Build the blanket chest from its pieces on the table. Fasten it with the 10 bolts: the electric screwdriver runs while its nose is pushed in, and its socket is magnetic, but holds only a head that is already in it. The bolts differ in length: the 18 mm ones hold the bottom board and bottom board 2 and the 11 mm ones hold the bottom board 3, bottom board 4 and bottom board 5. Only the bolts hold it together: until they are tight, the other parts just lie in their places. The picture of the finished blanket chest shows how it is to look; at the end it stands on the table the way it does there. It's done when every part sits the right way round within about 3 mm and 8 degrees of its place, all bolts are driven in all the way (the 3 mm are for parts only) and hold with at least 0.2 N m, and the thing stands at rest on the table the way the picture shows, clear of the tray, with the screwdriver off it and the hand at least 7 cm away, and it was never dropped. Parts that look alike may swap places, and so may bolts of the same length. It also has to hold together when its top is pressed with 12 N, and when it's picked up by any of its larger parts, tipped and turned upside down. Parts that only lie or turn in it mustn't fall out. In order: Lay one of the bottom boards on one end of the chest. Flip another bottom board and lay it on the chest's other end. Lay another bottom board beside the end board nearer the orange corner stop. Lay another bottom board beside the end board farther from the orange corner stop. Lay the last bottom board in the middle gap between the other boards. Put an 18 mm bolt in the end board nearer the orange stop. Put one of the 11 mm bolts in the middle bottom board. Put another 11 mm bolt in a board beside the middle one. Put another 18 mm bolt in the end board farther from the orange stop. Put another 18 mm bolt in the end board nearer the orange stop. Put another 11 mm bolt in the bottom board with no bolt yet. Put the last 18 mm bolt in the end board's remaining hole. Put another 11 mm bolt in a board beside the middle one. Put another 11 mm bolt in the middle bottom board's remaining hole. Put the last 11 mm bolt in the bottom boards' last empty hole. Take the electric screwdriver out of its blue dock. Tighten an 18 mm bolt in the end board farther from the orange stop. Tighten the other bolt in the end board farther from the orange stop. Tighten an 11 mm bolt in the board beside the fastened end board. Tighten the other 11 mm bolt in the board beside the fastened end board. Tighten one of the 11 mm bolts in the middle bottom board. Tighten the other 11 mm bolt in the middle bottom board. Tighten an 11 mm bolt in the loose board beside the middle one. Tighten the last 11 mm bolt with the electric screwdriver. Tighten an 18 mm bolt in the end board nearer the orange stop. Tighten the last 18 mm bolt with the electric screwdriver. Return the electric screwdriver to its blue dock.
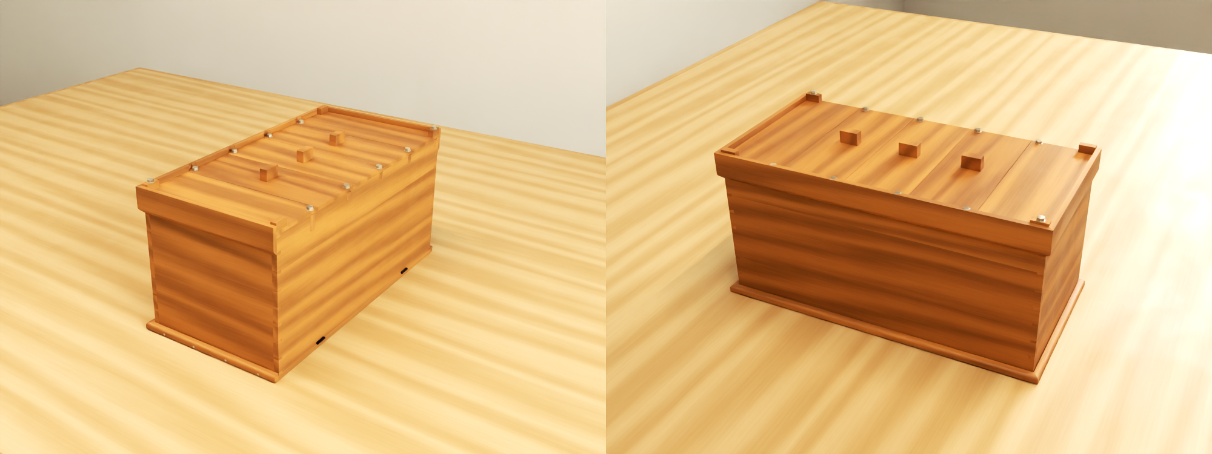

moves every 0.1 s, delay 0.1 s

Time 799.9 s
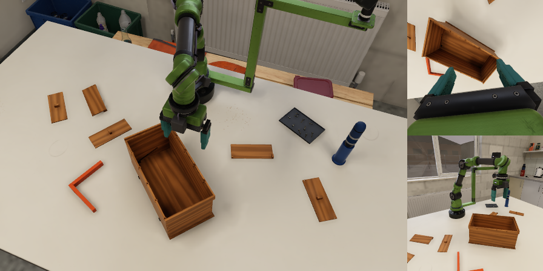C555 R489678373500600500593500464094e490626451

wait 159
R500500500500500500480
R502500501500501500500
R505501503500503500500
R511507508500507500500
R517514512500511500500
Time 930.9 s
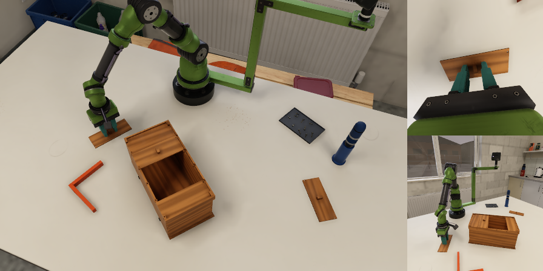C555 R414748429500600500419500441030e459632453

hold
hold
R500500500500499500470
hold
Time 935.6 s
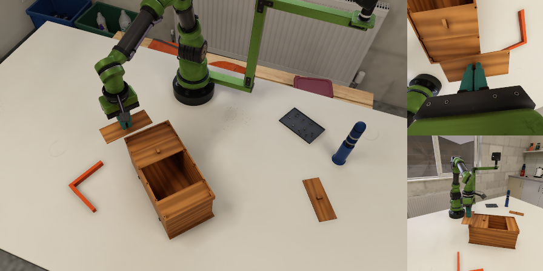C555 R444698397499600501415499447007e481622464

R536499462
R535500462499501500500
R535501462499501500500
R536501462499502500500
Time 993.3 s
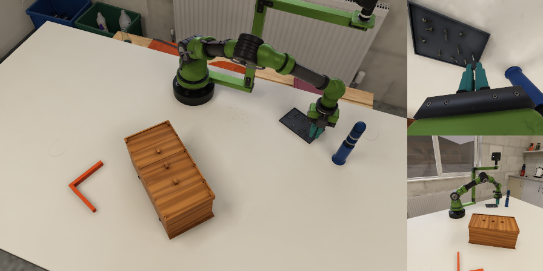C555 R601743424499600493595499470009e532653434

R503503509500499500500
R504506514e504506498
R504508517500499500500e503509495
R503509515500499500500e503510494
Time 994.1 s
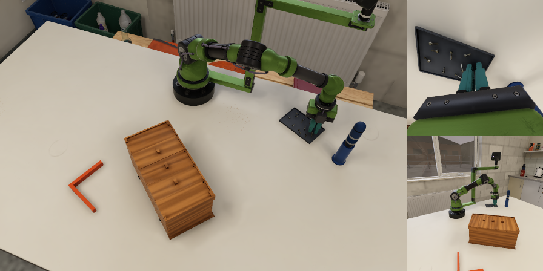C555 R604748433499600493596499472009e534657433

hold
hold
R500501500500500500491
hold
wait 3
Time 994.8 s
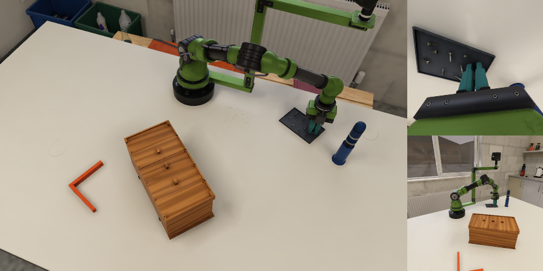C555 R604749433499600493596499472008e534659432

hold
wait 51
R500500500
R499498500
R499494500
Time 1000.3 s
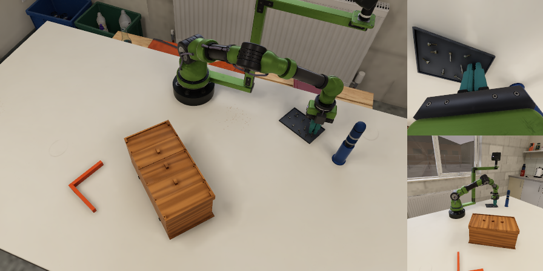C555 R604749433499600493596499472006e534659432

R499490500500499501500
R494487499501497502500
R486486497501495504500
R474485494502491508500
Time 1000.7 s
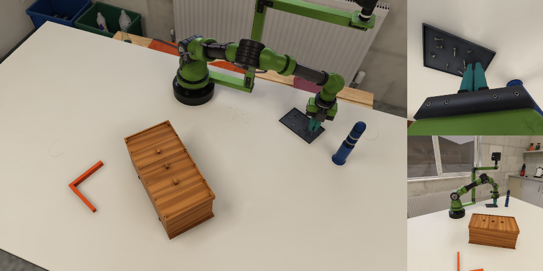C555 R602744433497600493597501475006e533656433

R464484492503487512500
R456484491504484514500
R450484490505482515500e481486499
R448484490506481516500
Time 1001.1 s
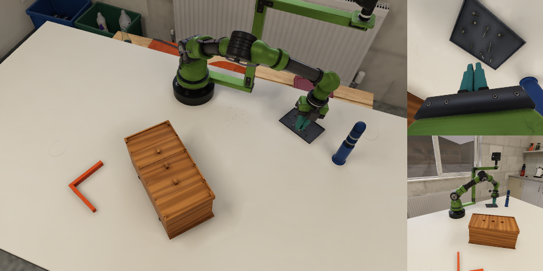C555 R585737429481598495598519496006e526650433

R448484490507482517500
R448484490509482517500
R447483490510482516500
R448483490510483516500e483488505
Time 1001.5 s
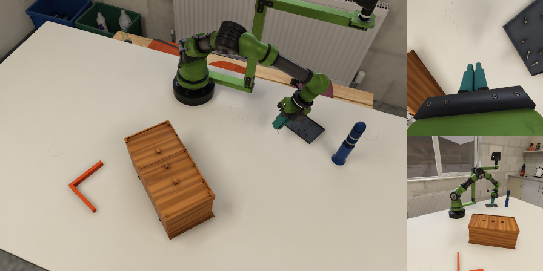C555 R562730424459591498588540526006e518643434

R448483489511483516500
R448483489513484516500
R448482490513485516500
R448482490514485516500
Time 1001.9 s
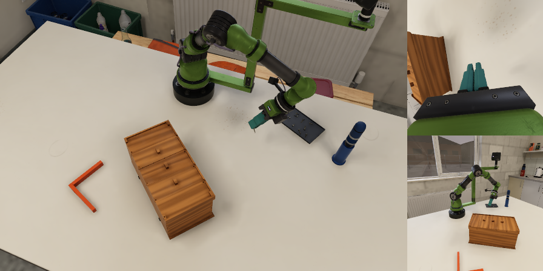C555 R539723420439579500567551554006e511638437

R448482489515486515500
R449483489516487515500
R450483490517487515500
R450482489517488515500
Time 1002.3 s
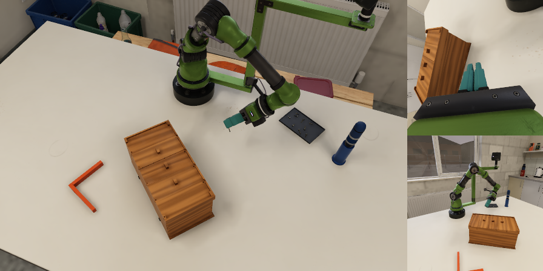C555 R517715415423564502542548577006e506633442

R450481489518489515500
R449482489519490515500e491496504
R449482488519491515500
R450482489519492515500
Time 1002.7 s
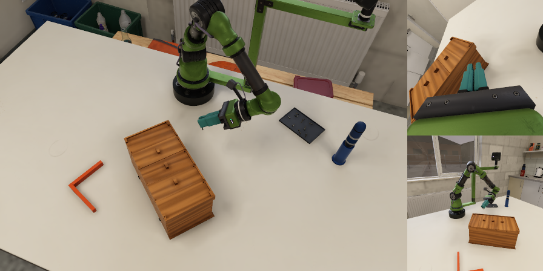C555 R495707410410544504520531593006e502630445

R452482489519493514500
R459486490517495512500
R467492492514496510500
R477498495510497507500
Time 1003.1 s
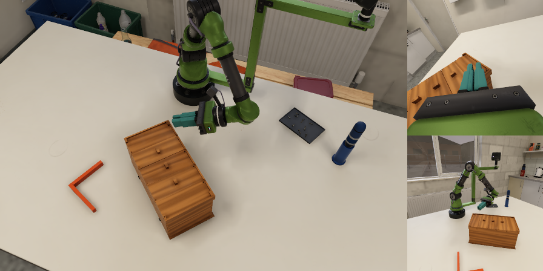C555 R475700406403525506508507599006e500629446

R487502497505498504500
R495502498502499502500
R499501499
hold
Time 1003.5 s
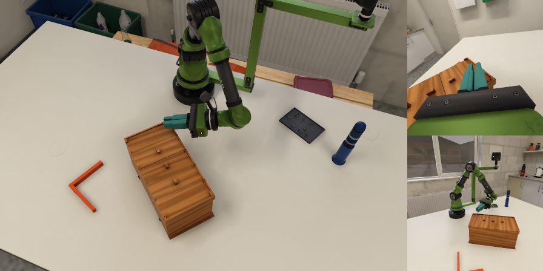C555 R470701405402519505505500600006e499630444

hold
R500500500
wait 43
R500500502
R500501505
R501501510
R501501515
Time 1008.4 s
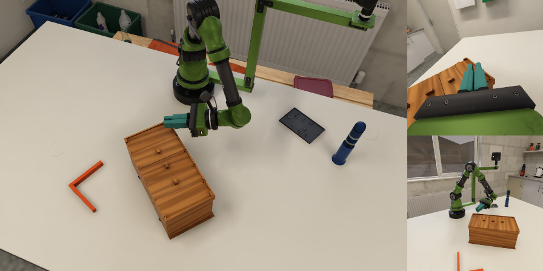C555 R470701405402519505505500600006e499630444

R501502516
R500504513
R500505508
R500505503
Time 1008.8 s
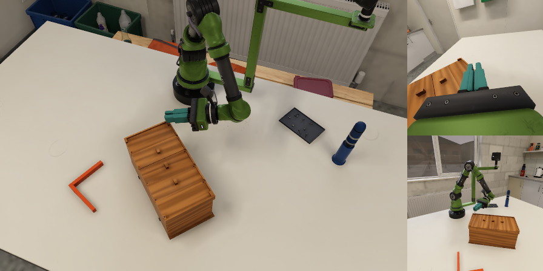C555 R471702412402519505505500600006e499629446

R500504501
hold
R500502500
hold
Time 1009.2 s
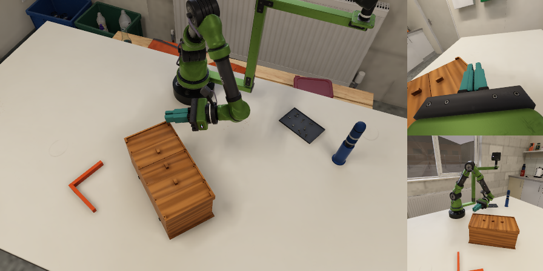C555 R471703413402519505505500600006e499629446

hold
hold
R500500501
R499500501
R498500500
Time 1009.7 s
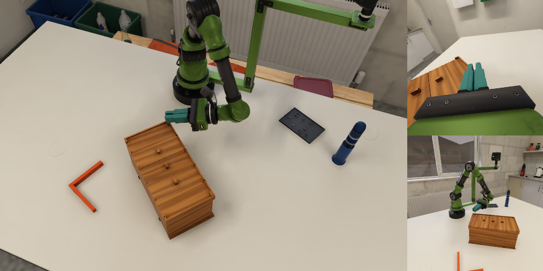C555 R470704413402519505505500600006e499630445

R498500499
R500501498
hold
R501501499
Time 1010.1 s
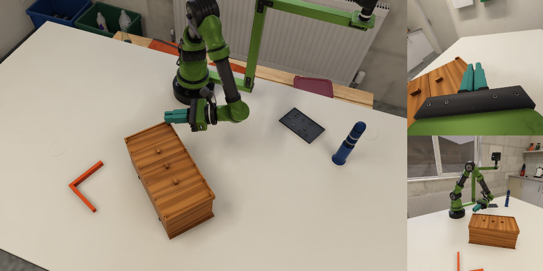C555 R470704413402519505505500600006e499630445

R502501499
R502501500
hold
R501501501
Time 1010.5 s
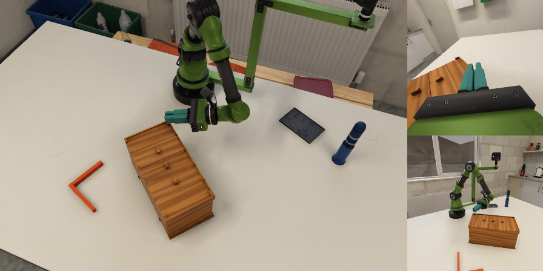C555 R470704413402519505505500600006e499630445

R500501501
hold
R500501500
R500501499
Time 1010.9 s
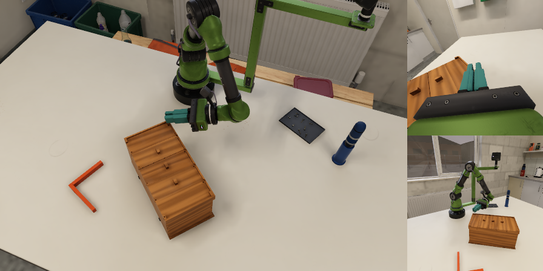C555 R470704413402519505505500600006e499630445

hold
hold
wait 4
R501502500
R501503500
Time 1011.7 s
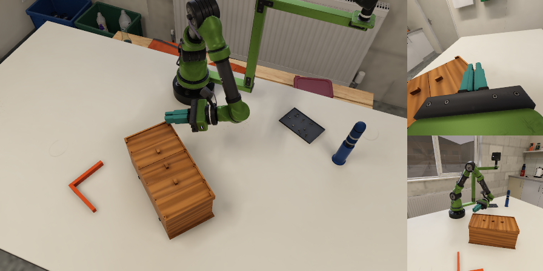C555 R470705413402519505505500600006e499630445

R500503500
R500503500
R500503501
R500502500e497502497
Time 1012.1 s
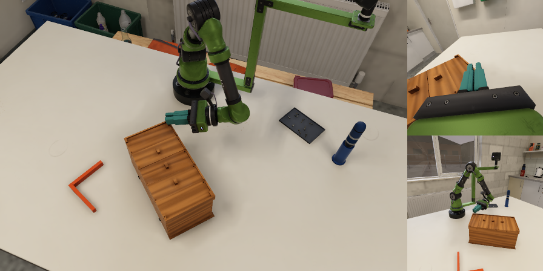C555 R471706413402519505505500600006e500631444

R501501500
hold
hold
R500501501
hold
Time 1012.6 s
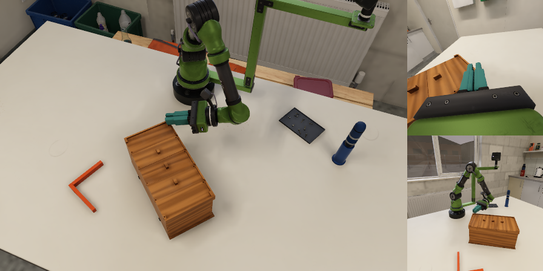C555 R471706413402519505505500600006e499631443

R499501500
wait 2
R500501499
hold
R500500500
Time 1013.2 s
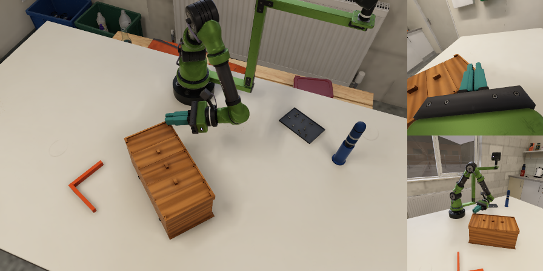C555 R470707413402519505505500600006e499631442

hold
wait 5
R500500499500500500515
R500500499500500500514
hold
